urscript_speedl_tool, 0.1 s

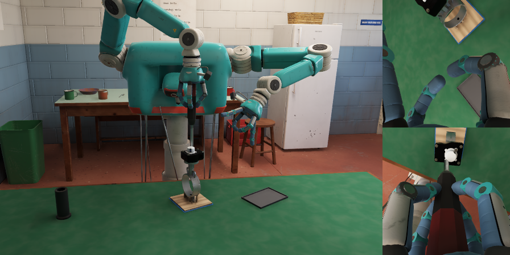R 5 233 1132, 1 100 1, -98 1 18, 21, tips 0 -17 123, 18 0 122, 0 17 123, -16 0 123. L 169 340 1182, -57 73 -38, -49 7 87, 9, tips 0 11 111, 90 0 114, 0 -11 111, -90 0 114. Base. Camera 587, 0 27 96, 100 -1 0

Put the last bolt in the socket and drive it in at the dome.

speedl(in_tool([-0.002, -0.009, -0.002, 0.00, 0.00, 0.00]), a=5) # right
rq_move(243) # right
set_thumb([0.000, 0.000, 0.000]) # right
set_index([0.000, 0.000, 0.000]) # right
set_middle([0.000, 0.000, 0.000]) # right
set_ring([0.000, 0.000, 0.000]) # right
speedl(in_tool([0.000, 0.000, 0.000, 0.00, 0.00, 0.00]), a=5) # left
rq_move(237) # left
set_thumb([0.000, 0.000, 0.000]) # left
set_index([0.000, 0.000, 0.000]) # left
set_middle([0.000, 0.000, 0.000]) # left
set_ring([0.000, 0.000, 0.000]) # left
set_base([0.000, 0.000, 0.00])
